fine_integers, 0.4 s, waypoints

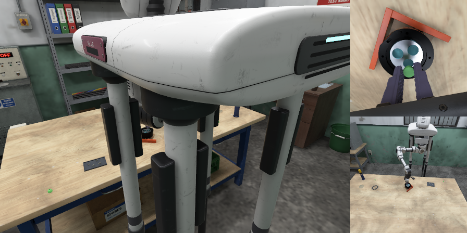R 697 -188 87, -1 -7 -100, 100 -9 0, 17. Base. Camera -355 295 678, 76 -50 -42, -56 -83 -2
69693,-18800,8701,22851,20832,-797,1749,0,0,0

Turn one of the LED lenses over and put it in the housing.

69705,-18696,8356,22849,20835,-780,10,12,10,0
